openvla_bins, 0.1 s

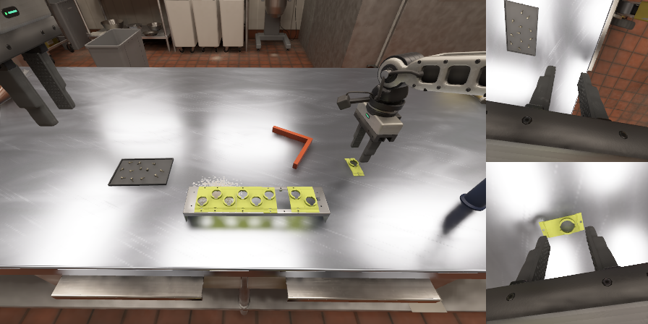R 310 -31 568, 0 71 71, -3 -70 71, 48. L -252 -72 287, 0 71 71, 0 71 -71, 31. Base. Head 0 45. Camera 434, 0 -71 -71

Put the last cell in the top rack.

128 129 129 128 128 128 99 128 128 128 128 128 128 71 128 128 128 128 128
